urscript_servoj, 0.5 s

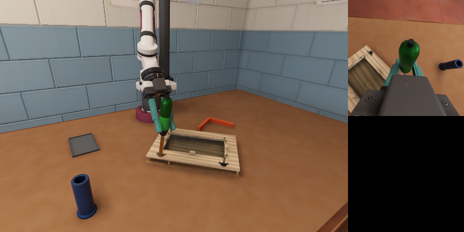R joints 26 20 121 -98 -14 87, 446 -163 175, 62 -8 -78, -8 -100 3, 31. Camera 873 -397 426, -78 48 -40, 52 86 2
servoj([0.4556, 0.3416, 2.1132, -1.7017, -0.2410, 1.5182])
rq_move(157)

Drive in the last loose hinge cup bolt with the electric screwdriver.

servoj([0.7029, 0.4212, 2.0017, -1.8256, -0.8447, 1.5660])
rq_move(255)
